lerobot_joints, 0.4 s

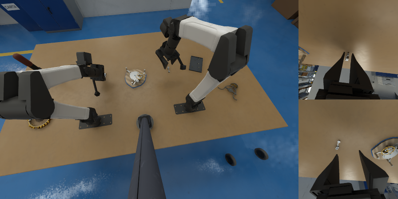R joints 20 1 105 62 88 -8, 326 -203 111, 18 10 -98, -48 88 0, 60. L joints 8 -11 143 12 86 -5, 352 255 17, 56 -14 -82, 24 97 0, 20. Camera -103 -9 621, 38 -6 -92, -15 -99 0
{"right_j1.pos": 20.3, "right_j2.pos": 0.8, "right_j3.pos": 105.2, "right_j4.pos": 62.2, "right_j5.pos": 88.4, "right_j6.pos": -8.4, "right_grip.pos": 80, "left_j1.pos": 7.6, "left_j2.pos": -10.7, "left_j3.pos": 143.4, "left_j4.pos": 12.4, "left_j5.pos": 86.5, "left_j6.pos": -5.5, "left_grip.pos": 27}

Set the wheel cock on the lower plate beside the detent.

{"right_j1.pos": 20.3, "right_j2.pos": 0.8, "right_j3.pos": 105.2, "right_j4.pos": 62.2, "right_j5.pos": 88.4, "right_j6.pos": -8.4, "right_grip.pos": 80, "left_j1.pos": 7.7, "left_j2.pos": -9.7, "left_j3.pos": 143.3, "left_j4.pos": 11.7, "left_j5.pos": 86.5, "left_j6.pos": -5.5, "left_grip.pos": 27}
